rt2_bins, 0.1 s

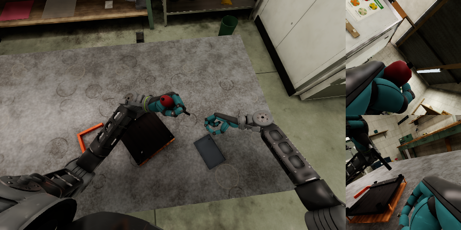R 431 -52 97, -72 46 -52, 49 87 8, 0, tips 18 40 106, 19 53 108, 7 45 63, -10 43 56. L 356 55 328, -53 -83 18, -79 42 -44, 0, tips 35 -64 103, 20 -38 68, 6 -37 67, -9 -34 61. Base. Camera 211 22 737, 33 14 -93, 40 -92 0

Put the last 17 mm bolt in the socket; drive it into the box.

0 129 128 129 132 133 115 255 128 128 128 128 128 128 128 128 128 128 128 128 123 113 124 126 125 129 255 128 128 128 128 128 128 128 128 128 128 128 128 128 128 128
